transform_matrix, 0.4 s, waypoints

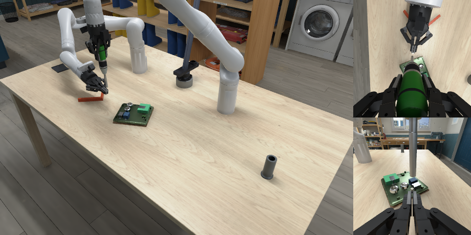R 450 -160 102, 1 97 -24, 100 -1 0, 1. L 451 -126 309, 0 -1 -100, -99 -15 0, 39. Camera 1103 897 831, -60 -52 -61, -66 75 0
right matrix: 0.002 1.000 0.005 0.450 0.236 -0.006 0.972 -0.160 0.972 0.000 -0.236 0.102; gripper: 0.001
left matrix: 0.154 -0.988 0.003 0.451 -0.988 -0.154 -0.009 -0.126 0.010 -0.002 -1.000 0.309; gripper: 0.039

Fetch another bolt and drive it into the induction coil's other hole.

right matrix: 0.002 1.000 0.006 0.449 0.235 -0.006 0.972 -0.161 0.972 0.000 -0.235 0.103; gripper: 0.000
left matrix: 0.186 -0.983 0.003 0.451 -0.982 -0.186 -0.009 -0.137 0.009 -0.002 -1.000 0.295; gripper: 0.030
